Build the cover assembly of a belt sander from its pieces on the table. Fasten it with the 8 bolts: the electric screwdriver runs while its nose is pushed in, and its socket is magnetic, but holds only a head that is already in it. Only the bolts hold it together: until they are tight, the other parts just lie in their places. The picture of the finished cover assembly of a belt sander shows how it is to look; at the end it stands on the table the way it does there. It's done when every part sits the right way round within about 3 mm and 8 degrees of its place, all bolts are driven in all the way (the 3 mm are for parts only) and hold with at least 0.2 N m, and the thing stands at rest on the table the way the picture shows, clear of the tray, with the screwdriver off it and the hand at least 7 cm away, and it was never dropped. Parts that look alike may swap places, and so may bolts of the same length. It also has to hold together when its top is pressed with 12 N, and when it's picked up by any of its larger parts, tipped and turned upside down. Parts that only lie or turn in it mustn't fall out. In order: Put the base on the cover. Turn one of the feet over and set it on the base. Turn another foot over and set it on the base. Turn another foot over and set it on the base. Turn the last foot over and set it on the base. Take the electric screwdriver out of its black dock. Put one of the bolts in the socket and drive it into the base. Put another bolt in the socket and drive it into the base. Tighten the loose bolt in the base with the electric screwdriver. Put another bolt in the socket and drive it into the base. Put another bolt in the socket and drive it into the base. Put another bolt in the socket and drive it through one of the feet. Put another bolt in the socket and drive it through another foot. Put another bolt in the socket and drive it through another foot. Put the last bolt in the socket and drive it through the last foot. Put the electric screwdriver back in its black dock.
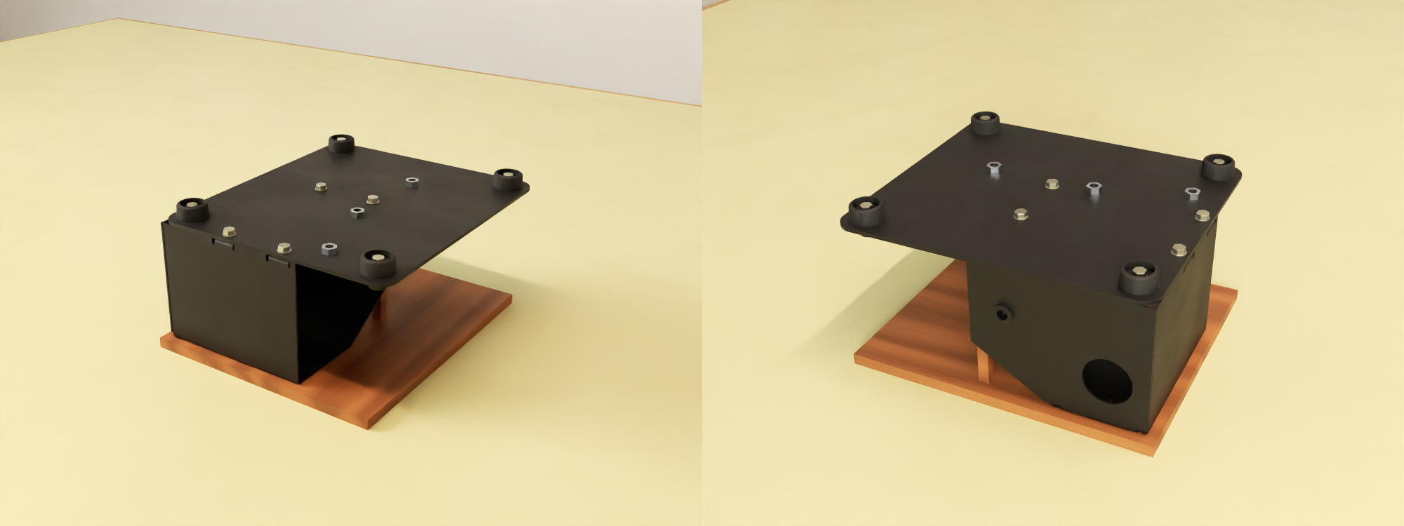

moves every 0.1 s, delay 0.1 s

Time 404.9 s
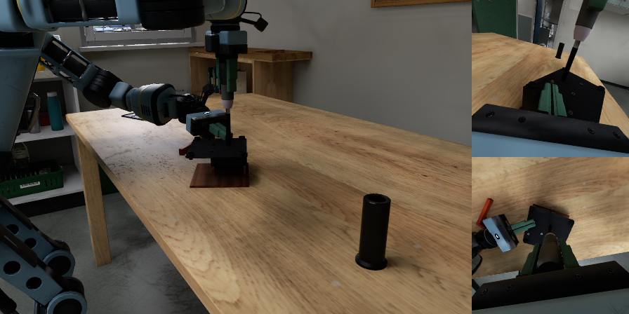C518 R494535480499600501549501413035e477488405 L495567494555519419417500444002e393544566

R498500502
R497500501
R497500499
R498500498
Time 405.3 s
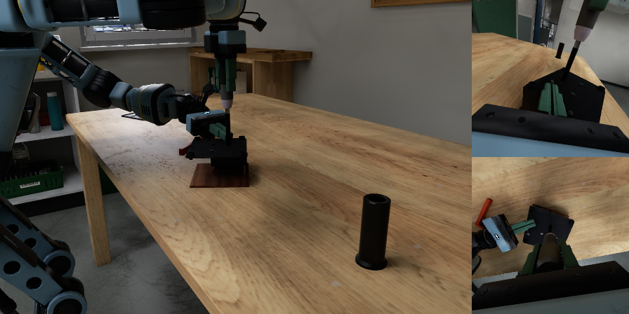C518 R494535480501600500549500413035e477488405 L495567494555519419417500444002e393544566

R499500497
R500500497
R502500498
R503500500
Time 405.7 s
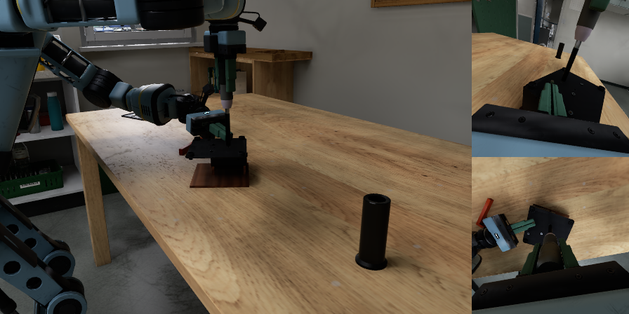C518 R494535480500600501549501413035e476488404 L495567494555519419417500444002e393544566

R502500502
R500500503
R498500503
R497500502
